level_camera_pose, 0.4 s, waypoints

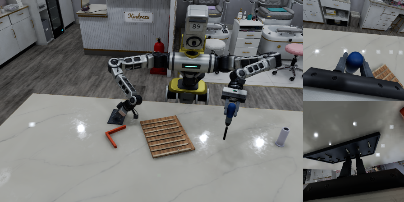R -234 922 1175, -69 70 16, -23 0 -97, 14. L 374 658 863, -29 53 -80, -94 0 35, 34. Base. Camera 940, 0 57 82, 100 0 0
R441730544431570516477500403014 L593665466471553420406500535034 B500500500

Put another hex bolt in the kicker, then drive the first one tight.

R441731544431571517476500403000 L593664466471553420406500535000
